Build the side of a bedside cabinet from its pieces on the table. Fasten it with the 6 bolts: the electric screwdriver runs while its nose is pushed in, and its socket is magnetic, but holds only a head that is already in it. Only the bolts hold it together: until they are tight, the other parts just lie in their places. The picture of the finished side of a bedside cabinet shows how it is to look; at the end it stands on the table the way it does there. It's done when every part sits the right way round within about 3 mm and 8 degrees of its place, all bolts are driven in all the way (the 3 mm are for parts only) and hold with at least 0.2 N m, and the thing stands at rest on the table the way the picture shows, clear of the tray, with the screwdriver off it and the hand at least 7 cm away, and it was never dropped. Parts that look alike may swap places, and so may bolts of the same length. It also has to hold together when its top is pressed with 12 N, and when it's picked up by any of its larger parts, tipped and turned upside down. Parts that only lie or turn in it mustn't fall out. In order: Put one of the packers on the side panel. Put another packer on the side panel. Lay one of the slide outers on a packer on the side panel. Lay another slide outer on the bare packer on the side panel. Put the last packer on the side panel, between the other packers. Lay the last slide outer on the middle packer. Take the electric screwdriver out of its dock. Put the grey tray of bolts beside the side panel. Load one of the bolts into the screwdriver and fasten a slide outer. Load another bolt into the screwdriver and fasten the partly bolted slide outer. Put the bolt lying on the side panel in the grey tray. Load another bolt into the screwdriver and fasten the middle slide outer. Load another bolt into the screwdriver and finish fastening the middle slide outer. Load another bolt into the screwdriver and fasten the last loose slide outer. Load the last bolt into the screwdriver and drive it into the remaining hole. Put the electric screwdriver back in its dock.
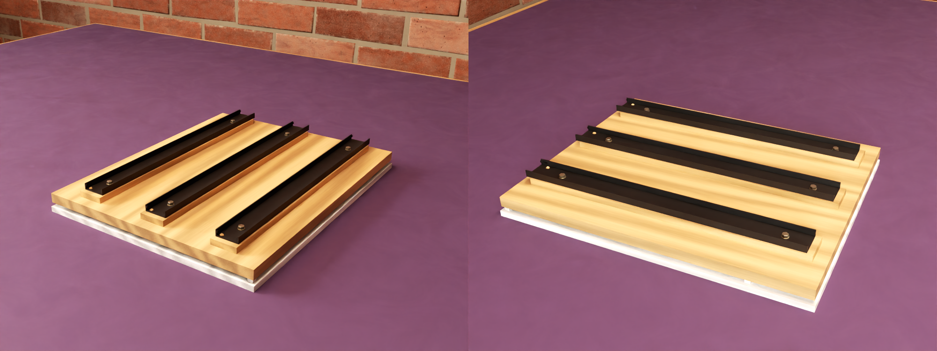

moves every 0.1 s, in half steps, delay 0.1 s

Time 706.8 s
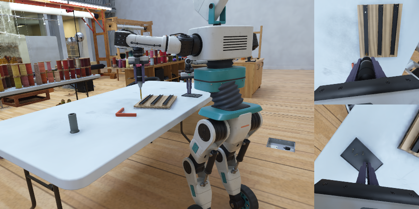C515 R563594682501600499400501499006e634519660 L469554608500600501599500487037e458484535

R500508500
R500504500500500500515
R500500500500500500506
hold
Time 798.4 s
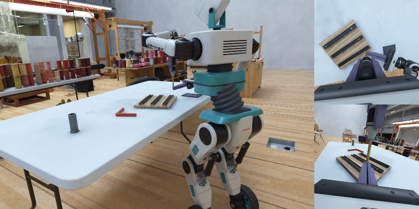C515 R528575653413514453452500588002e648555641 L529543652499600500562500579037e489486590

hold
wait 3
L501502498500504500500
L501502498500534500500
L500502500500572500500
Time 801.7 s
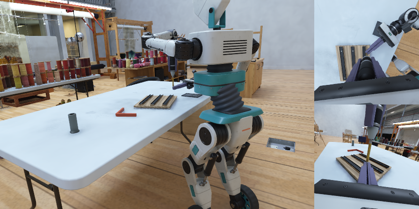C515 R528574653413514453452500588002e648555641 L528542652500600501599500489037e489488591

L500486493
L498488492
L500490493
L500492496
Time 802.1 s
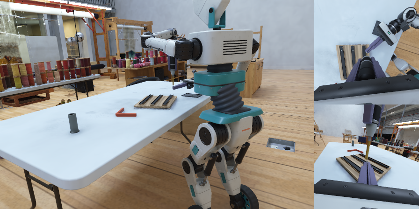C515 R528574653413514453452500588002e648555641 L528540651500600501599500488037e488487590

hold
R500502500
hold
hold
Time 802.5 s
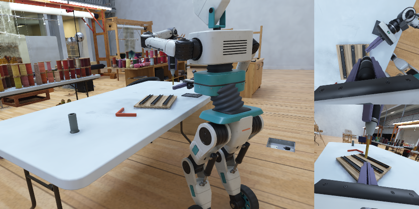C515 R528575653413514453452500588002e648555641 L528540650500600501599500488037e488486590

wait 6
L499500502
L500502504
L501506505
L500508507
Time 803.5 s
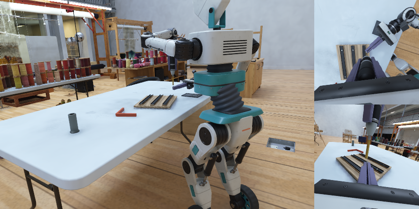C515 R528575653413514453452500588002e648555641 L528540651500600501599500488037e488487590

L500506507
R501498498 L501504505
L501504503
R500500500 L500504500
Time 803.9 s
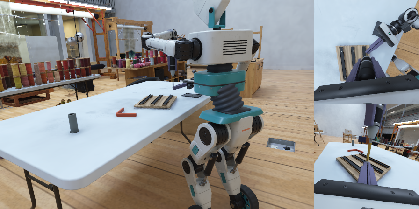C515 R528574653413514453452500588002e648555641 L528542652500600501599500488037e489488591

L499502497
L500500496
R500496500500500500500 L504500498
L503500502
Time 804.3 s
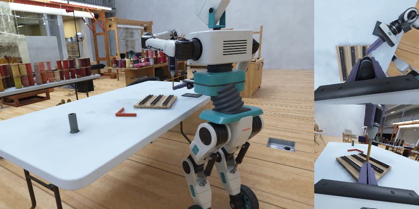C515 R528575653413514453452500588002e648555641 L528543652500600501599500488037e488488590

L501500503
L496500502
L496500500
L495500497
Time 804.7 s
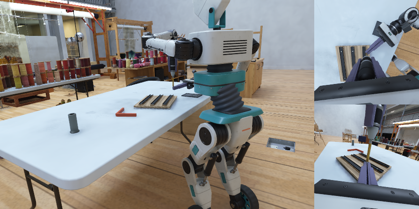C515 R528575653413515453453500588002e648555641 L528543652500600501599500488037e489488591

L500500496
L505502496
L504502500
L502500504
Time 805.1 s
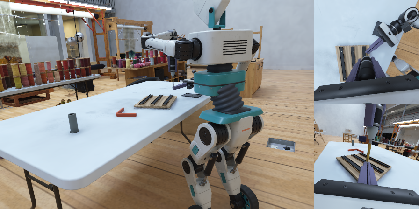C515 R528575653413515453452500588002e648555641 L528543652500600501599500488037e488488590

L501502503
L498504499500494500500
L498504499500458500500
L498502499500420500500
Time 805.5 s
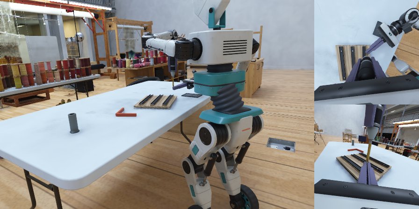C515 R528575653413515453452500588002e648555641 L528543652500600501600500494037e489488591

L500502500500402500500
L500502500500400500500
L500502500500400500500
L502500501500410500500
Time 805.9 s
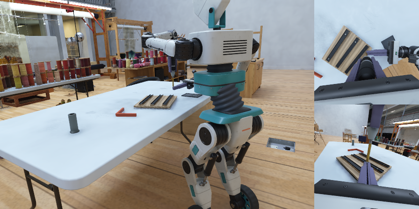C515 R528575653413515453452500588001e648555641 L529543652500600500578500562037e489487591

L502500501500464500500
L503502499500514500500
L501502498500506500500
L501502498500484500500
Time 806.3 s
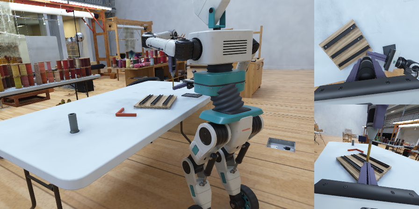C515 R528575653413515453452500588002e648555641 L529543652499600500563500578037e489487591

L500502500500500500500
L500502500500524500500
L500502500500514500500
L503502499500494500500e501494498
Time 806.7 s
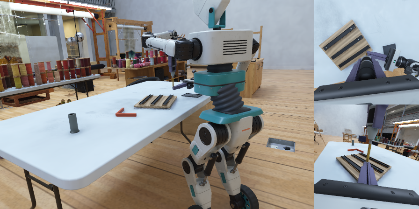C515 R528575653413515453452500588002e648555641 L529543652499600500565500576037e489487591

L503502499500490500500
hold
hold
L500502500
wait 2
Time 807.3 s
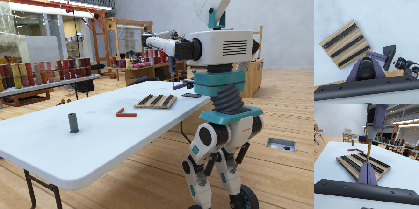C515 R528575653413515453452500588002e648555642 L529543652499600500561501579037e489486591

hold
L500502500500524500500
L500502500500562500500
L500502500500588500500
L498502499500598500500
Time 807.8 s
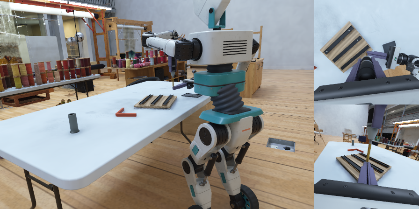C515 R528575653413515453452500588001e648555642 L529543652499600500577501564037e489486591

L498502499500602500500
L498502499500602500500
L500502500500568500500
L500502500500506500500
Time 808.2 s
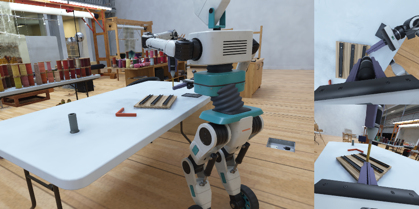C515 R528575653413515453452500588002e648555642 L528543652500600501599500488037e489488591

hold
L498500499500510500500
L498500499500514500500
L500502500500486500500
